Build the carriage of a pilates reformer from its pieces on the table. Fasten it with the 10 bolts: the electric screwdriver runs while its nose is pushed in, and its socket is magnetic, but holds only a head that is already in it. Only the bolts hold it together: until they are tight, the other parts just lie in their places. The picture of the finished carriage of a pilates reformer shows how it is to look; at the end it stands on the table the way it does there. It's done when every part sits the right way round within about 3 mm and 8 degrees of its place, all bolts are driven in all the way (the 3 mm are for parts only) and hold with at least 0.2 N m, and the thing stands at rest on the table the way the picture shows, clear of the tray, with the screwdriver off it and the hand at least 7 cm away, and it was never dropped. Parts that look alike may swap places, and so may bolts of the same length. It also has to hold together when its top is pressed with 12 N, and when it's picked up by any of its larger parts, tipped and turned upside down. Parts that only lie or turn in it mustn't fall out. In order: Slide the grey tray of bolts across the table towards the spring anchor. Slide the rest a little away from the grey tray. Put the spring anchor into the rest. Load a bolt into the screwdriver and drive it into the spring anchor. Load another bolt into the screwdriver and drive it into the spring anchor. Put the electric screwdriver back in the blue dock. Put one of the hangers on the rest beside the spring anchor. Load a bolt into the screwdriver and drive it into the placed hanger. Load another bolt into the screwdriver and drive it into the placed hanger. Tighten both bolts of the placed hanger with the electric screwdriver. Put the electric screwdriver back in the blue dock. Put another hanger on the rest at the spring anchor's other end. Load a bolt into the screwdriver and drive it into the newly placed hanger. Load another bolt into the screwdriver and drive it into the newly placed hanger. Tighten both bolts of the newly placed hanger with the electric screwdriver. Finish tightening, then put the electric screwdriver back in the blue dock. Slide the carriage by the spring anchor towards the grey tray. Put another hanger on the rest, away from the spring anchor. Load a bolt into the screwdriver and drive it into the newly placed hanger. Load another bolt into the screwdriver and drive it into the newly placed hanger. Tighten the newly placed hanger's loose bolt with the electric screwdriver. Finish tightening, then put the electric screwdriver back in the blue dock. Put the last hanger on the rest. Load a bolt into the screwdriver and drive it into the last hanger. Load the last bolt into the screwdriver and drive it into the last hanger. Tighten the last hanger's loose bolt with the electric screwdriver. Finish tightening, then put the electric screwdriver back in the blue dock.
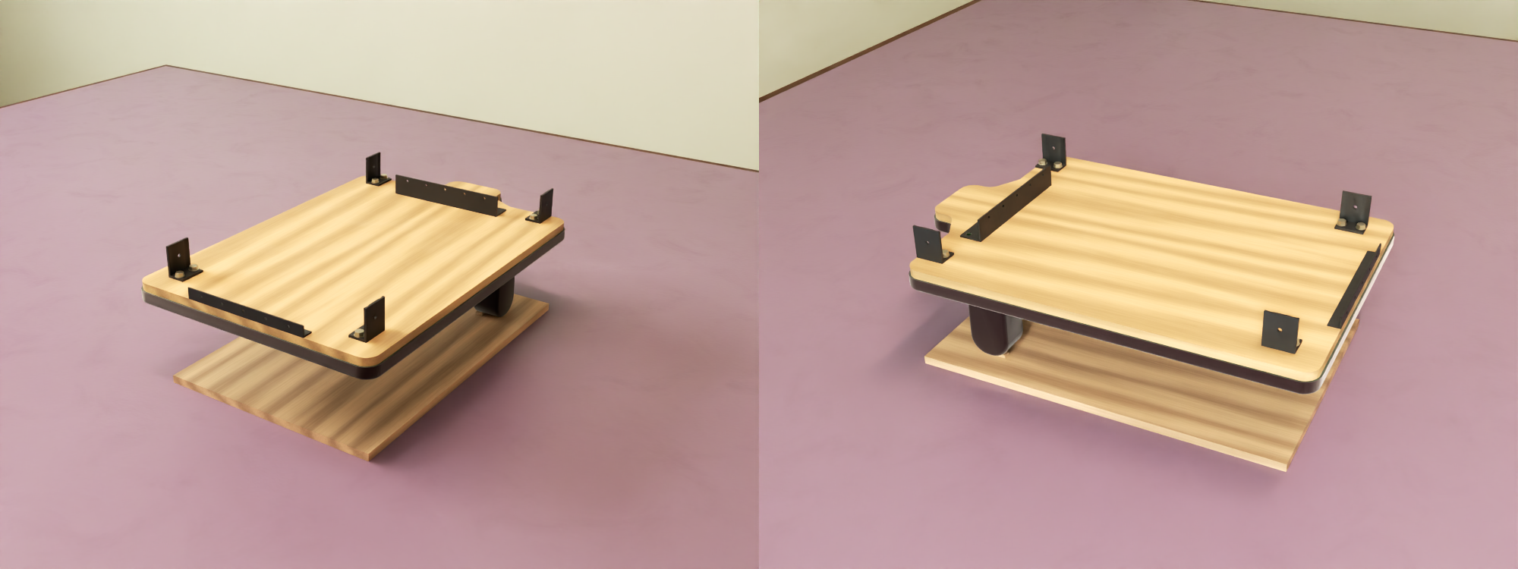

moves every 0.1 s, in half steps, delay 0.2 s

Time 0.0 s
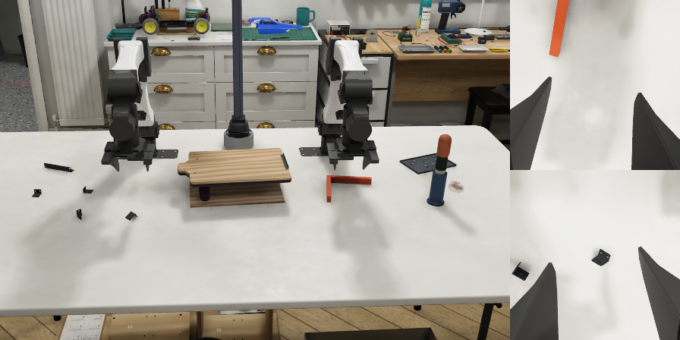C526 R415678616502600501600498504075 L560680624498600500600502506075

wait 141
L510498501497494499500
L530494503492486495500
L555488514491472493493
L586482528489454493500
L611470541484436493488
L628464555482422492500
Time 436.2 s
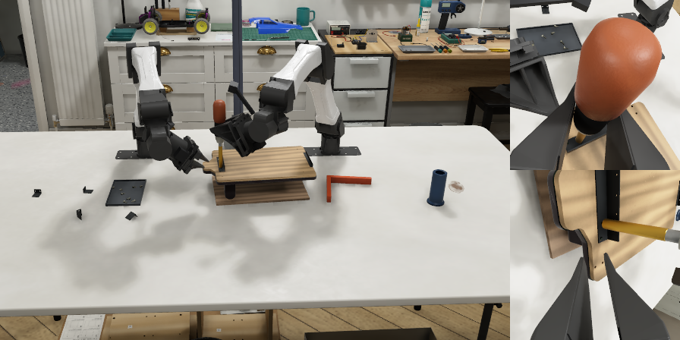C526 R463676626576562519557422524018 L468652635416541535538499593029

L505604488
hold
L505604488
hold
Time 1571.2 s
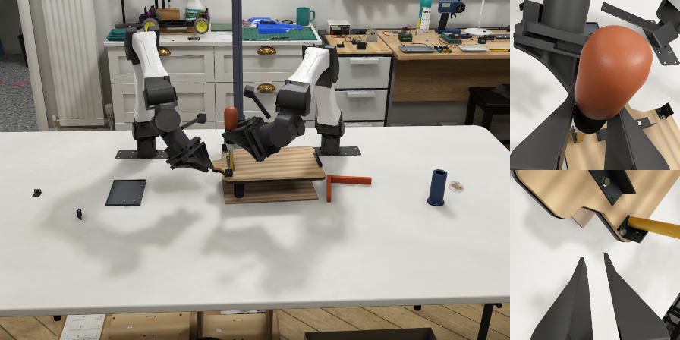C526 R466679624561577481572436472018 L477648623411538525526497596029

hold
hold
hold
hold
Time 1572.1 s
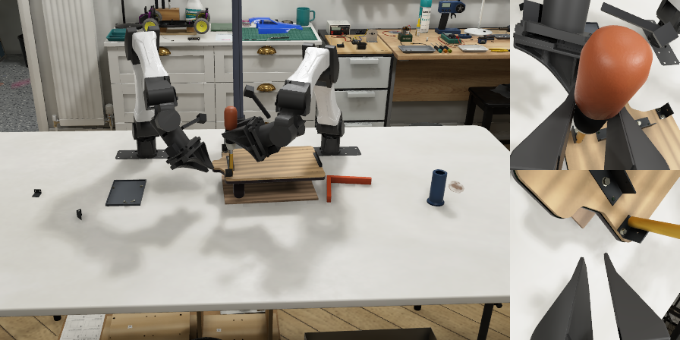C526 R466679624561577481572436472018 L477648623411538525526497596029

L500548496503498486500
L500582493507498477500
L502600492510498471500
L502604492512498470500
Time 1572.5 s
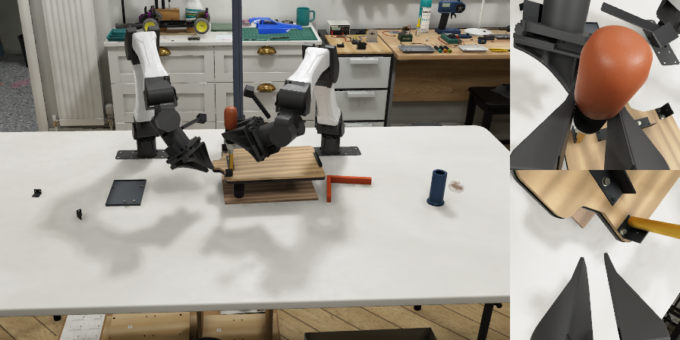C526 R466679624561577481572436472018 L477649623411538525526497596029

L502596492511498472500
L503528501500500488500
L503448512489502509500
L502426515486502515500
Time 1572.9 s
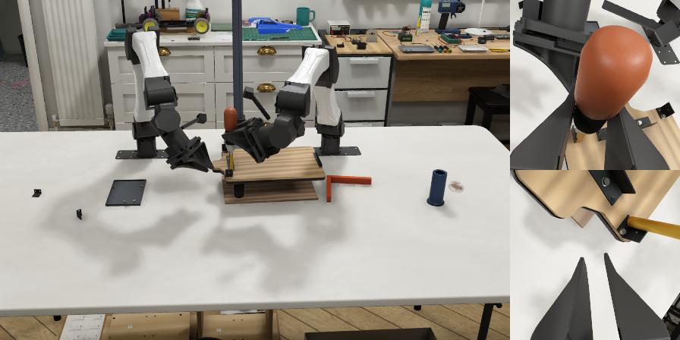C526 R466679624561577481572436472018 L477650622412539526526496596029

L502426515485502514500
L502430515
hold
hold
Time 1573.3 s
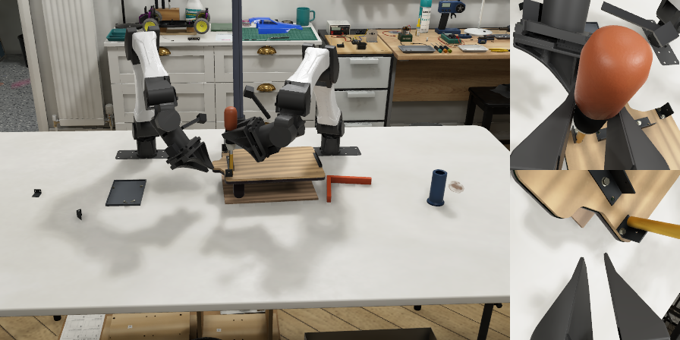C526 R466679624561577481572436472018 L477648623411538526526496596029

hold
hold
L501436513
hold
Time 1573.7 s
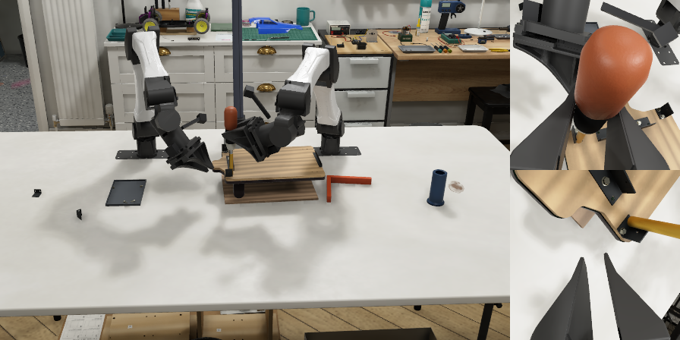C526 R466679624561577481572436472018 L477648623411538526526497596029

hold
hold
hold
hold
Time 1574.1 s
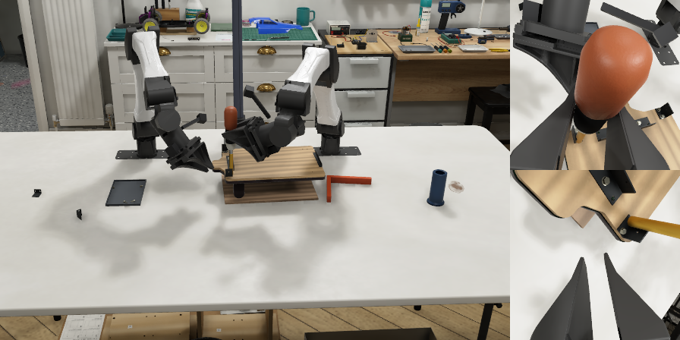C526 R466679624561577481572436472018 L477648623411538526526497596029

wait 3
L501466509490500506500
L499524498499500491500
L499570491507498480500
L502594487510498473500
L503604486510496471500
L503602486
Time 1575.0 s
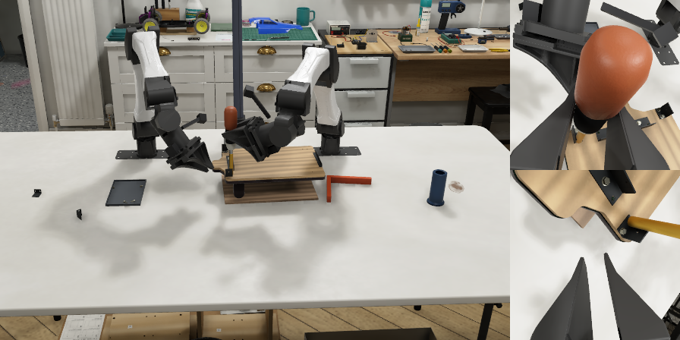C526 R466679624561577481572436472018 L477649623411538526526496596029

L501558495505498481500
L496480509494500501500
L497432518487502513500
L498426520485502514500
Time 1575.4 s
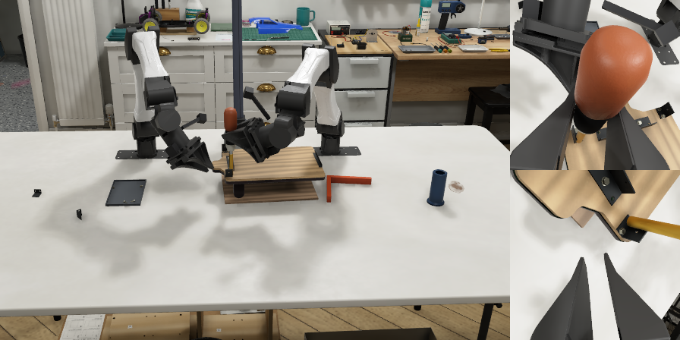C526 R466679624561577481572436472018 L477650623412539526526495596029

L499430517485502514500
hold
hold
hold
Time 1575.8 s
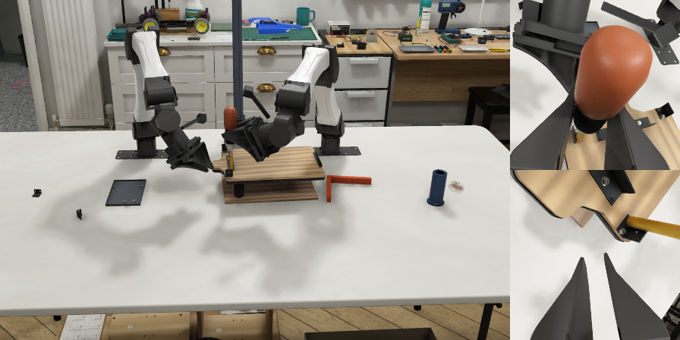C526 R466679624561577481572436472018 L477648623411539526526496596029

hold
hold
hold
hold
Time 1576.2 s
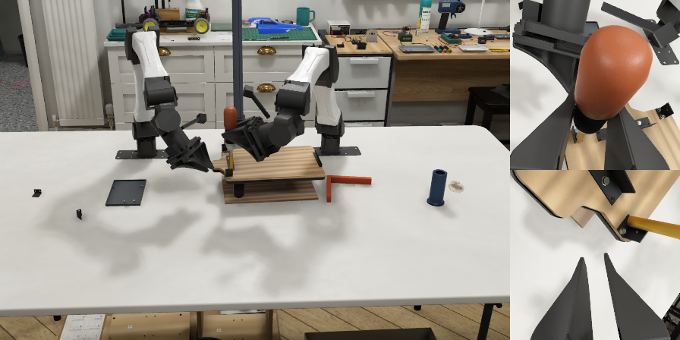C526 R466679624561577481572436472018 L477648623411539526526496596029

hold
hold
hold
hold
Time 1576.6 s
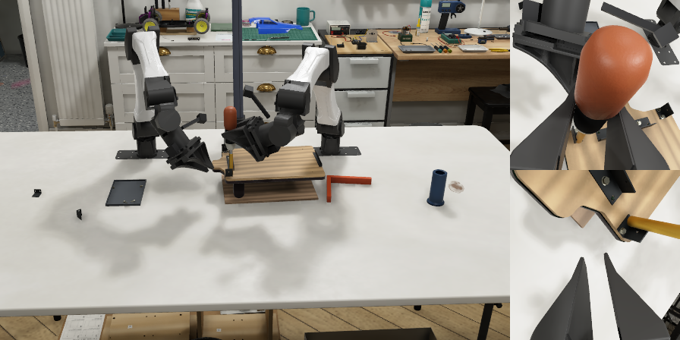C526 R466679624561577481572436472018 L477648623411539526526496596029

hold
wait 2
L500462512489502509500
L496520500499500494500
L496568493506498483500
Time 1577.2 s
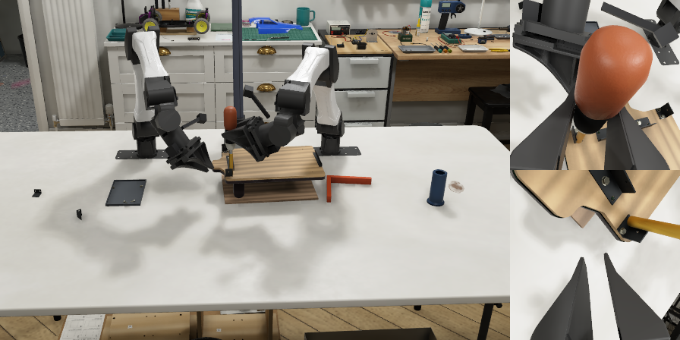C526 R466679624561577481572436472018 L477648623411539526526496596029

L497592490509498476500
L500602488511498472500
L500600488
L500566493507498480500
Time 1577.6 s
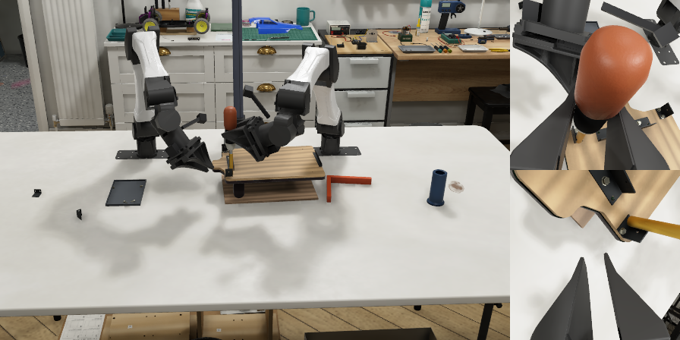C526 R466679624561577481572436472018 L477649623412539526526496596029

L499482505494500501500
L498428513485502514500
L499420514484502516500
L499426514
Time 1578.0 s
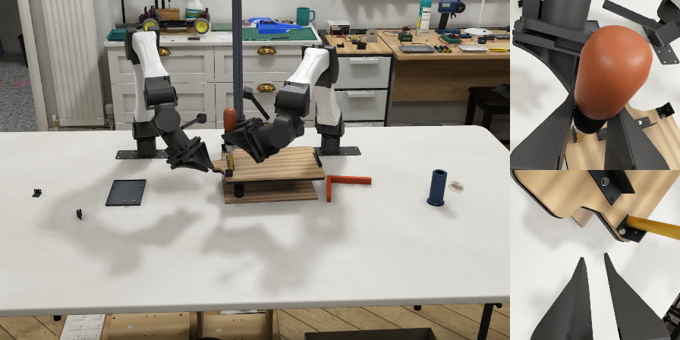C526 R466679624561577481572436472018 L477650623412539526526495596029

L501428513
hold
hold
hold
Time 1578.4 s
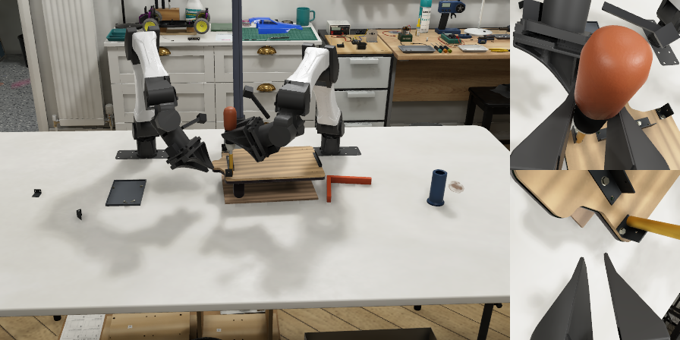C526 R466679624561577481572436472018 L477648623411539526526496596029

hold
hold
hold
hold
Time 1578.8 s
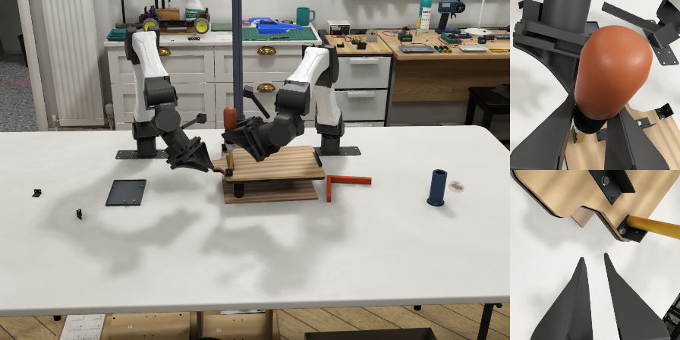C526 R466679624561577481572436473018 L477648623411539526526496596029

hold
hold
hold
hold
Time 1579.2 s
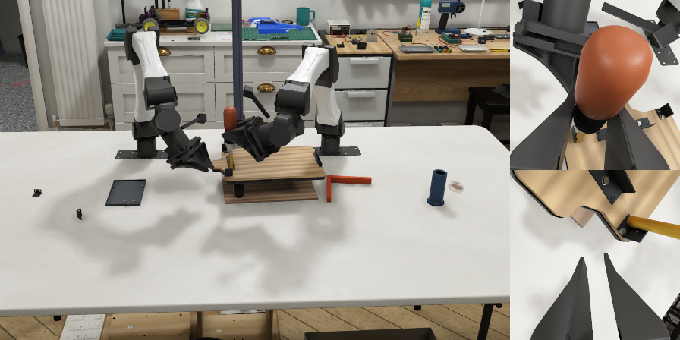C526 R466679624561577481572436473018 L477648623411539526526496596029

hold
L500434512
L498476504492502502500
L496536493500500488500
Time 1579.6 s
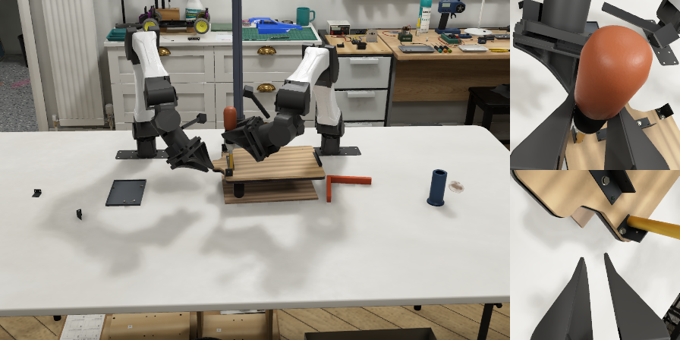C526 R466679624561577481572436473018 L477648623411539526526496596029

L497572490507498480500
L500594488510498473500
L503600489510498471500
L503596489
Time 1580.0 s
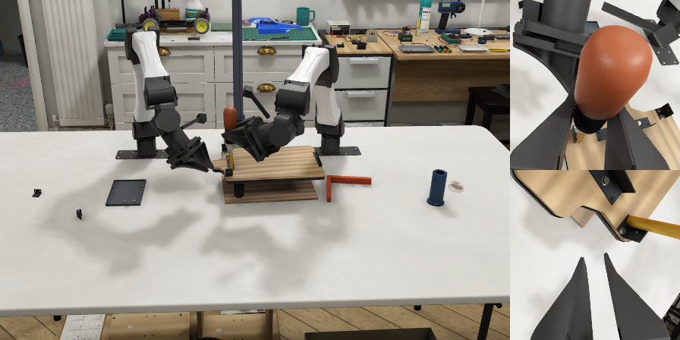C526 R466679624561577481572436473018 L477649623412539526526495596029

L502532499500500488500
L501452509489502509500
L501424513484502516500
L502422515483502515500
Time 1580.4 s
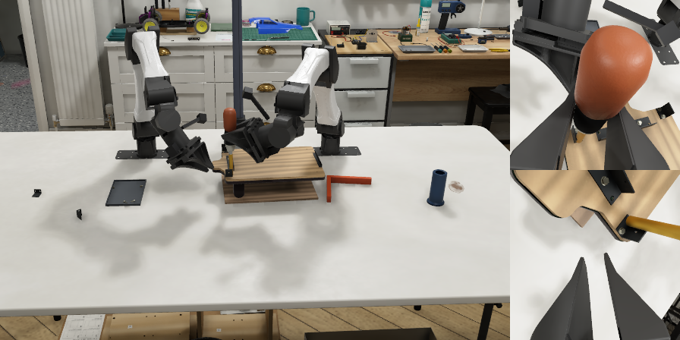C526 R466679624561577481572436473018 L477650623412540526526495596029

L501428513483502515500
hold
hold
hold
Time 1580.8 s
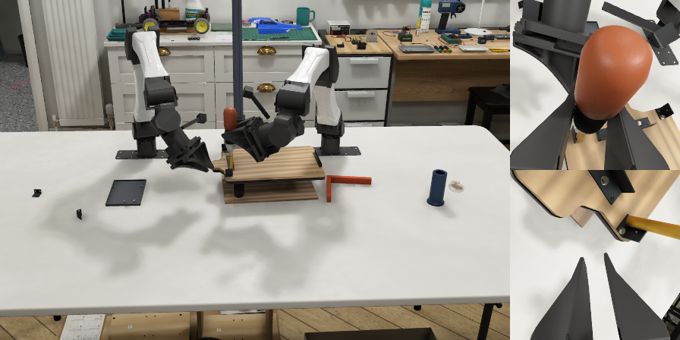C526 R466679624561577481572436473018 L477648623411539526526495596029

hold
hold
hold
hold
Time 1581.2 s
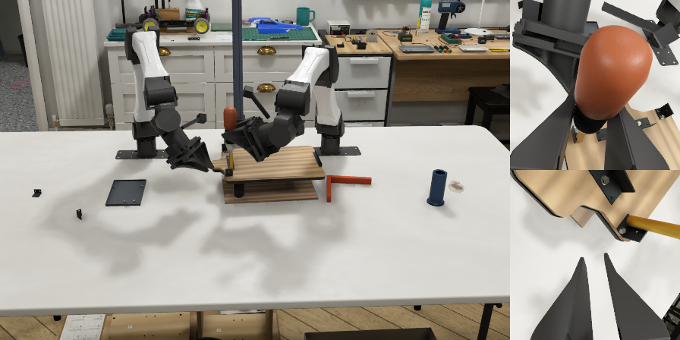C526 R466679625561577481572436473018 L477648623411538526526495596029

hold
hold
hold
hold
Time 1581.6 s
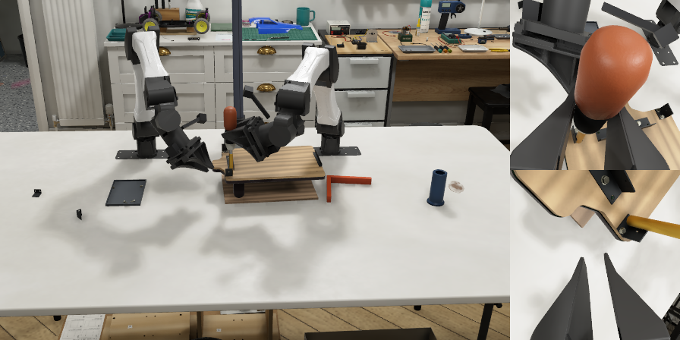C526 R466679625561577481572436473018 L477648623411539526526495596029

hold
hold
L500440512
L499486503492500502500
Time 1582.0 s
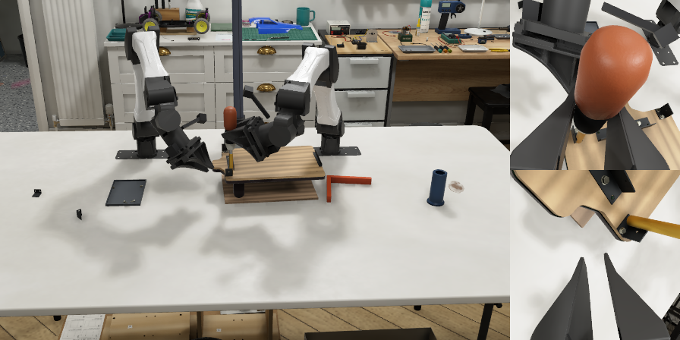C526 R466679625561577481572436473018 L477648623411539526526495596029

L498548492502500487500
L500582488506498478500
L503604489510498471500
L503608489509498469500
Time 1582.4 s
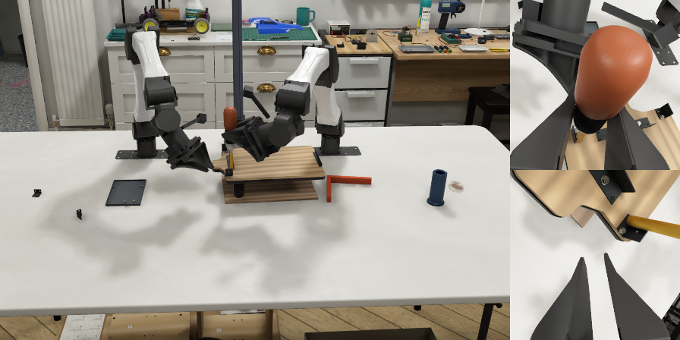C526 R466679625561577481572436473018 L477649623412539526526495596029

L504598491509498472500
L502530496498500489500
L503450501486502511500
L503424505482502517500
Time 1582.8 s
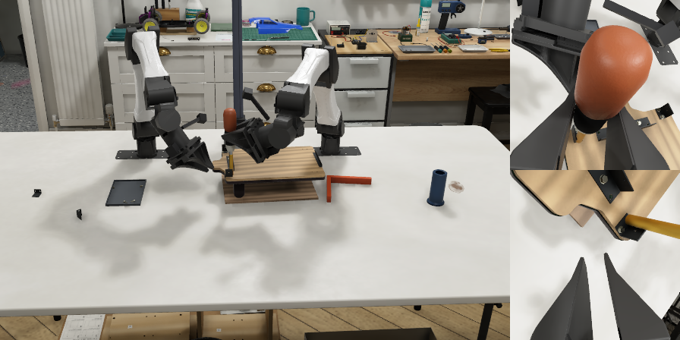C526 R466679625561577481572436473018 L477651623412540526526494596029

L501422506480502517500
hold
L500430507
hold
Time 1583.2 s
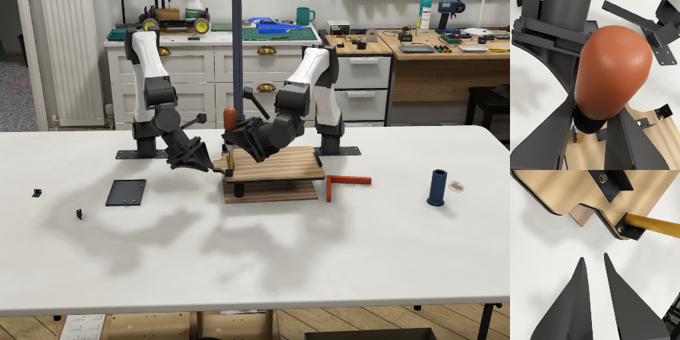C526 R466679625561577481572436473018 L477649623412539526526494596029

hold
hold
hold
hold
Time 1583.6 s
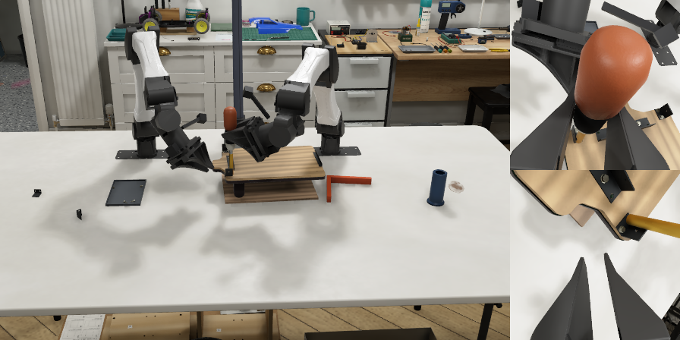C526 R466679625561577481572436473018 L477648623411539526526495596029

hold
hold
hold
hold
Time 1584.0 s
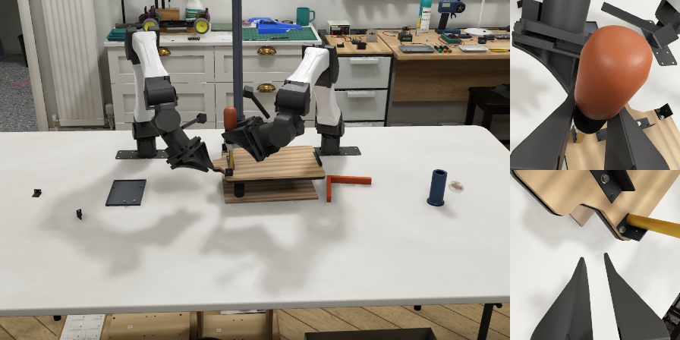C526 R466679625561577481572436473018 L477648623411538526526495596029

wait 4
L498476501489502504500
L497536490498500489500
L499578487504498479500
L502604485509498472500
L502612485509498469500
L502610485509498469500
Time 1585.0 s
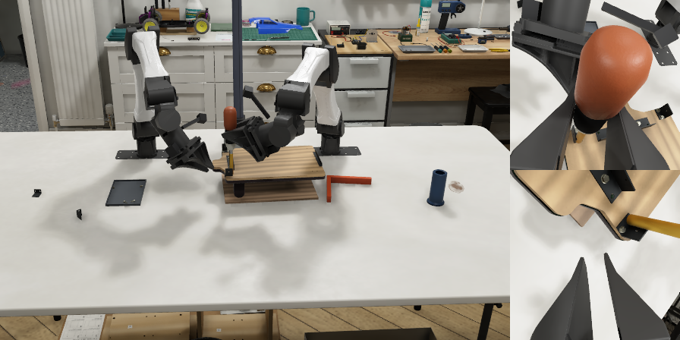C526 R466679625561577481572436473018 L477650623412539526526494596029

L503548493500500484500
L500462504488502507500
L502426511481502516500
L500422512480502517500
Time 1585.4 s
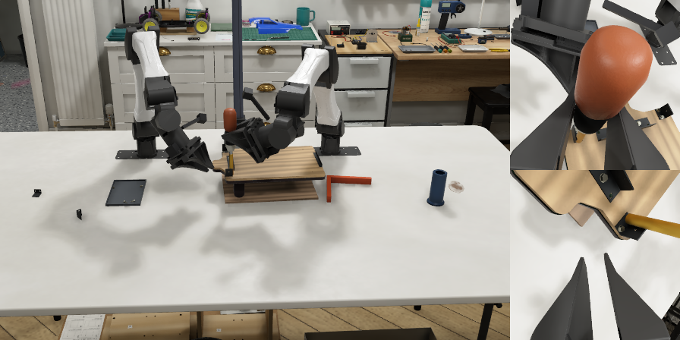C526 R466679625561577481572436473018 L477651623412539527526493596029

L501426509
hold
hold
hold
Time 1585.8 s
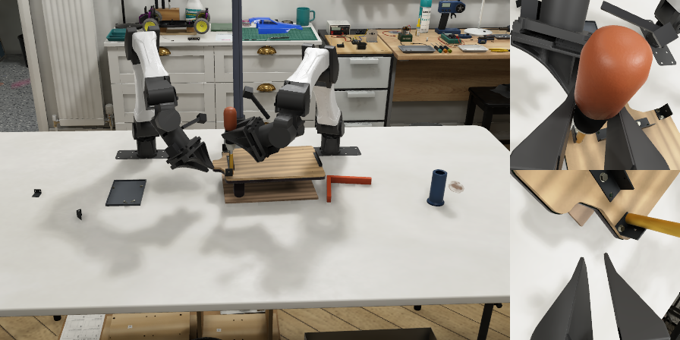C526 R466679625561577481572436473018 L477649623412538526526494596029

hold
hold
hold
hold
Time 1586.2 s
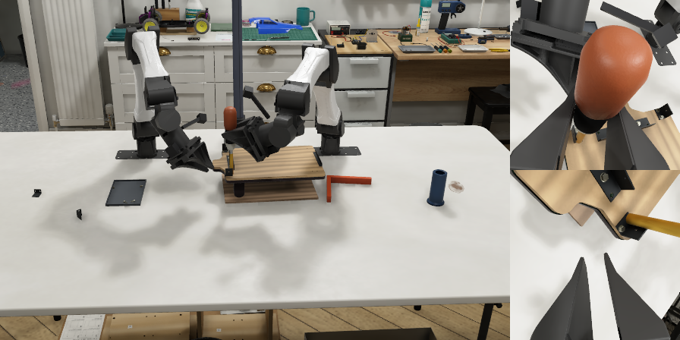C526 R466679625561577481572436473018 L477648623412538526526494596029

hold
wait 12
R498490497489498502497
R500492507491496505500 L497440511484502512500
R502492522492494507496 L496446516486502511500
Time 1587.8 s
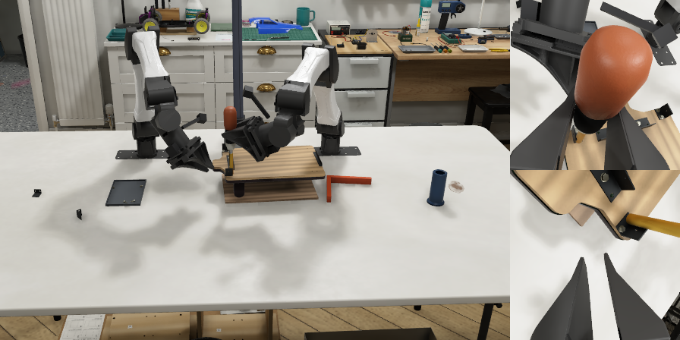C526 R466679625561577481572436473015 L477648623412538526526495596029

R509490543493490511500 L496450521
R519486563489484513497 L496450525483502510500
R522490576489480516500 L498450524481502511500
R518498578491480520500 L498452524483502510500
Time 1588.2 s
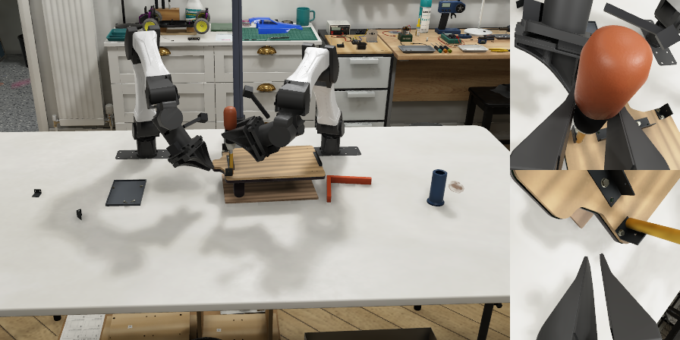C526 R468678626560577480573437475005 L477648624412539526526495596029

R507520563498484520500 L500452519483502510500
R494546545506490522500 L502452515
R487554529512494521500 L502448515485502514500
R484552521 L503442517487502517500
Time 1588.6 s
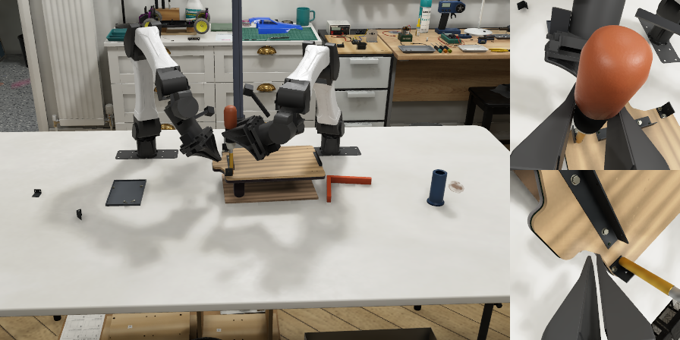C526 R473677636558579483578439485005 L477648625412539525527498596029

R488548514512496516500 L504440519
R489544513
R489540516510496513500 L503438517
R485544518512498516500 L501434518490504518500
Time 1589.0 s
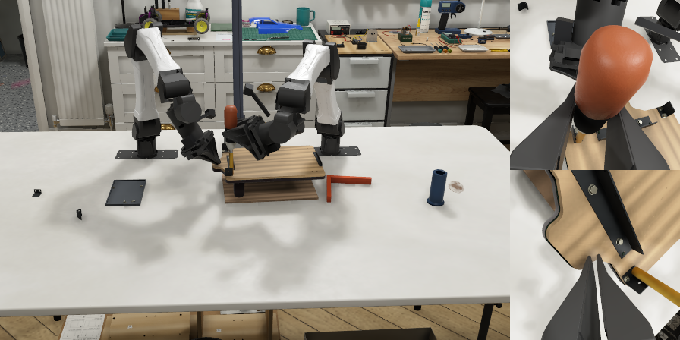C526 R472681637555582486581443484005 L477648625411539525526500596029

R482548520511498519500 L503424521485504518500
R480552521511498519500 L505412525483504519500
R478550522511498519500 L508398530479502519500
L509386534475502520500
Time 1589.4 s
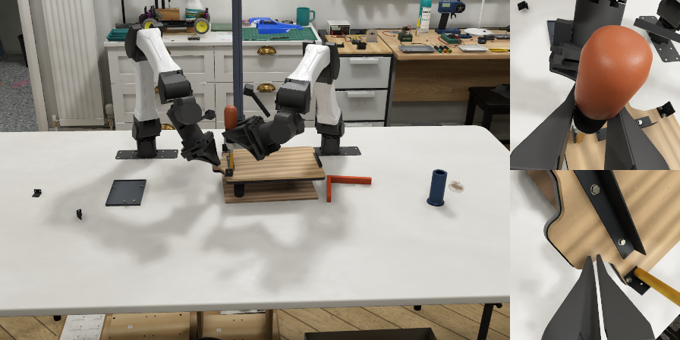C526 R472681637554583486581444483005 L477648625411539524527500596029

R485532518507498512500 L510384536473502521500
R492510514501496506500 L509398534
R495494512497496502500 L506422526484502516500
R495482512493496500500
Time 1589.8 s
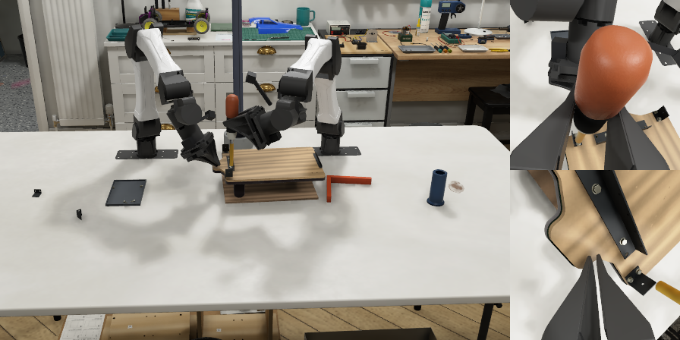C526 R472682637554583486582445483005 L478640627410538521526508596029

R495478512
hold
hold
hold
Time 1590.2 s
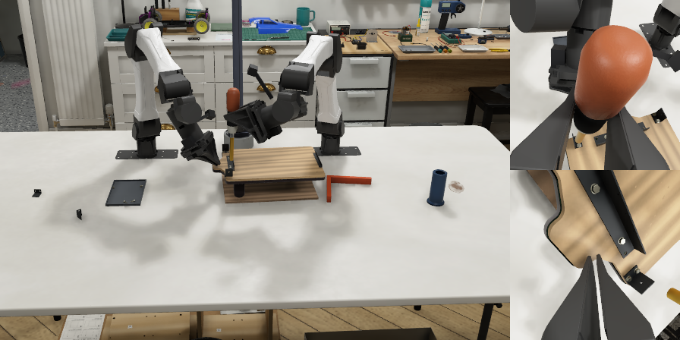C526 R472680637555582485581443484005 L478638628410538521526510596029

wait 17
R498482501495500499500
R503460486489502490500
R502456471491508485504 L497460511495504512500
R496466454495512484500 L488474503503504510500
R491474438500516481506 L482482497507506508500
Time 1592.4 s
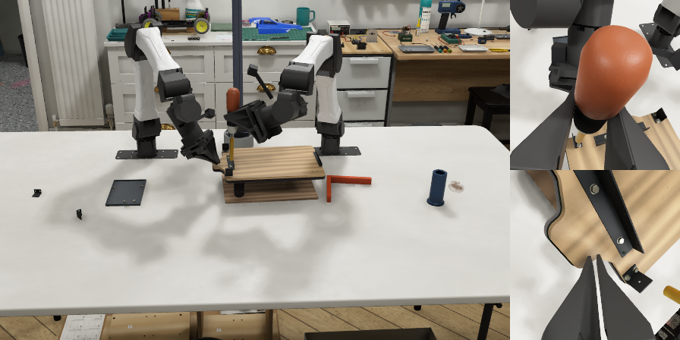C526 R472680637555582485581443484005 L478638628410538521526510596029

R486480422503522477500 L474488492510506506500
R485488420505522476503 L469490491513508506500
R488500433507518480500 L471494494
R494500450506512483500 L477490500513506506500
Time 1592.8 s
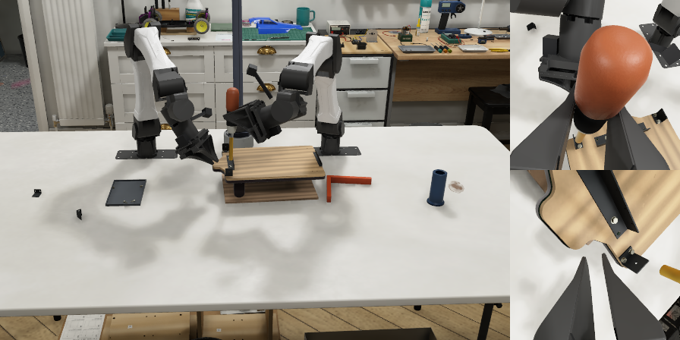C526 R468677630558579480576439478017 L477638627410538522527509596029

R504492463
R510486473500504488500 L489476502
hold
hold
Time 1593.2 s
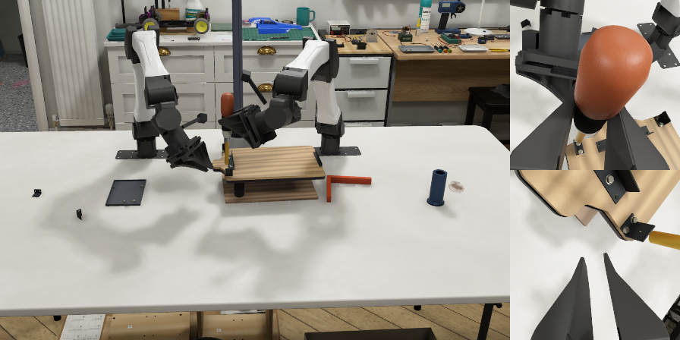C526 R466679625560577480572437471017 L475641627411539525529505596029

hold
hold
hold
hold
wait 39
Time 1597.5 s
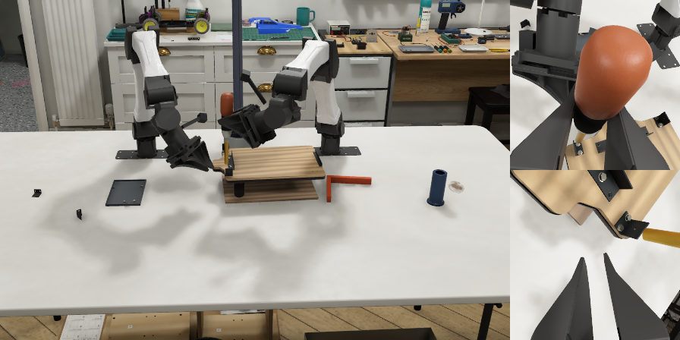C526 R466679624561577479571436471017 L474641627411539525529505596029

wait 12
R506488487505504492500 L494474501
R504482491514508489500 L497474499504504511500
R500464488528514484500 L497474499505504513500
R497446483540522477500 L496472498
R493432481556530469500 L496472500505502513500
R493426481568534462500
R492430479579538460500 L493474500508502514500
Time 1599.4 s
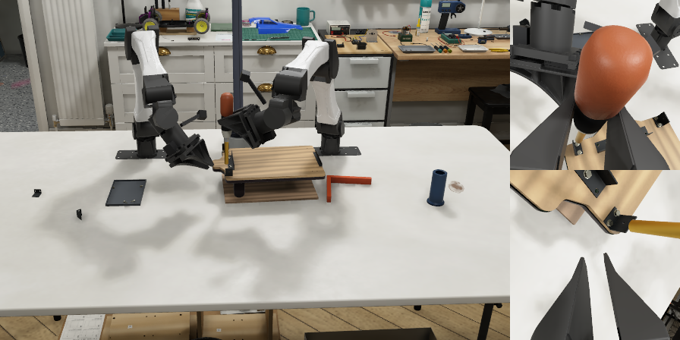C526 R466675622563575480567434465017 L475641627411539525529504596029

R491442477588538460500 L492484495510502513500
R489456474593538461500 L491496493512502512500
R486470469596538462500 L492506491512504512500
R483480464594536463500 L491512489513504511500
